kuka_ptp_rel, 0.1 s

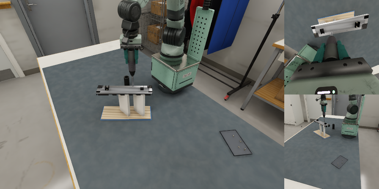R joints -27 9 -14 118 2 54 135, 362 63 1113, 0 0 -100, 84 -54 0, 37. Camera 703 676 1482, -42 -64 -65, -84 55 0

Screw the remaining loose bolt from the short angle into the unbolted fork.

GRIP(0.6)
